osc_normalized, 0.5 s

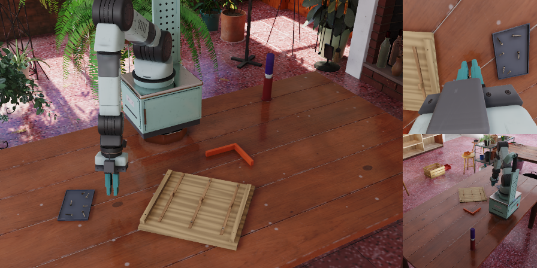R 350 -339 72, 23 -14 -96, -52 -86 1, 11. Camera 1553 -698 1068, -73 42 -54, 48 88 2

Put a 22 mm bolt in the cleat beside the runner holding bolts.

[-0.046, -0.380, -0.055, -0.078, -0.196, 0.505, 0.77]
